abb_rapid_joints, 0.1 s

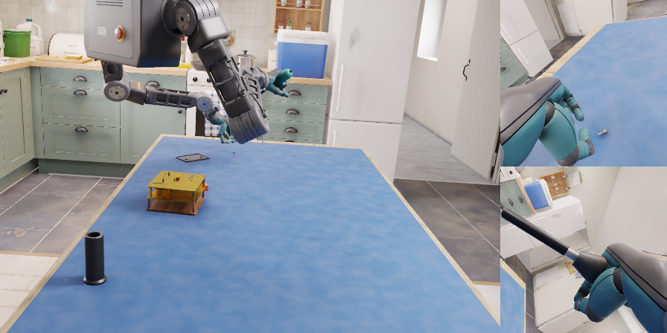R joints 12 29 -40 120 -37 -52 29, 571 -133 305, 76 -29 -58, 64 46 61, 0, tips 14 33 123, 19 38 121, 6 42 77, -10 38 74. L joints 17 25 -34 82 24 -44 37, 576 164 34, 1 -29 -96, -100 -3 0, 5, tips 18 -33 106, 18 -61 108, 6 -44 74, -10 -40 66. Torso joints 608. Base. Camera -886 -1397 567, 69 67 -28, 71 -70 6
T_ROB_R: MoveAbsJ [11.9,28.8,-39.7,120.2,-36.6,-52.1,29.1], vmax, fine, tool0;
T_ROB_R: g_MoveTo 0.0;
T_ROB_R: Set_thumb [13.7,32.8,122.8];
T_ROB_R: Set_index [18.9,38.3,120.7];
T_ROB_R: Set_middle [6.1,41.8,76.8];
T_ROB_R: Set_ring [-9.7,38.1,74.1];
T_ROB_L: MoveAbsJ [16.9,25.3,-33.9,82.0,23.9,-44.0,36.5], vmax, fine, tool0;
T_ROB_L: g_MoveTo 4.8;
T_ROB_L: Set_thumb [17.6,-32.7,106.2];
T_ROB_L: Set_index [18.1,-61.3,107.7];
T_ROB_L: Set_middle [6.1,-43.7,73.8];
T_ROB_L: Set_ring [-10.1,-40.5,66.0];
Set_torso [607.9];
Set_base [0.0,0.0,0.0];

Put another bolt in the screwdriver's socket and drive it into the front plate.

T_ROB_R: MoveAbsJ [12.0,28.8,-39.7,120.4,-36.0,-52.4,28.8], vmax, fine, tool0;
T_ROB_R: Set_thumb [30.1,70.2,103.6];
T_ROB_R: Set_index [23.9,15.3,104.7];
T_ROB_R: Set_middle [6.5,42.4,71.9];
T_ROB_R: Set_ring [-9.8,40.3,66.1];
T_ROB_L: MoveAbsJ [16.5,24.2,-33.7,80.4,22.2,-42.9,37.4], vmax, fine, tool0;
T_ROB_L: Set_thumb [18.1,-33.0,106.5];
T_ROB_L: Set_index [18.1,-61.2,107.7];
T_ROB_L: Set_middle [6.1,-43.9,74.0];
T_ROB_L: Set_ring [-10.1,-40.5,66.1];
Set_base [0.1,0.0,0.0];
